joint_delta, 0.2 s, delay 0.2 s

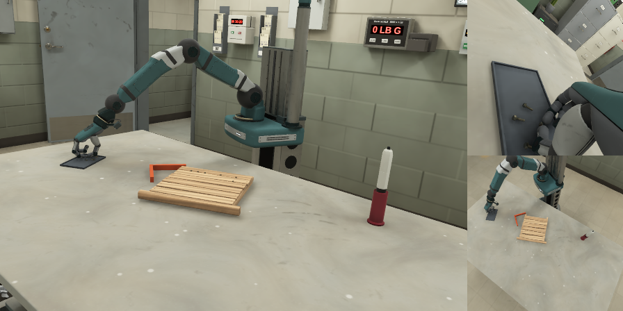R joints 0 52 80 11 -1, 756 20 -1, 1 -1 -100, 100 2 1, 0, tips 17 36 106, 18 57 108, 6 43 74. Torso joints 508. Base. Camera 905 1599 501, -42 -86 -29, -90 42 6

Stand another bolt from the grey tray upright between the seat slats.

R501505498498499500t500500499i499501500m500500499 B500500500
